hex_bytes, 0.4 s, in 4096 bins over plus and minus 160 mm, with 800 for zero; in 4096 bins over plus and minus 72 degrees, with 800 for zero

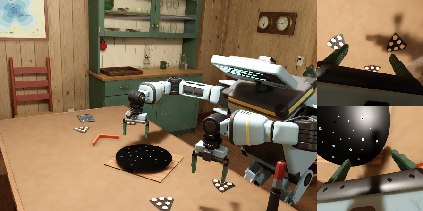R -90 608 1454, 0 100 0, -99 0 17, 110. L 225 562 983, 0 100 0, 86 0 -51, 110. Base. Camera 719, 2 29 96, 100 -6 0

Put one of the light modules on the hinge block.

8008008008008008000008008008008008008000008978D1800
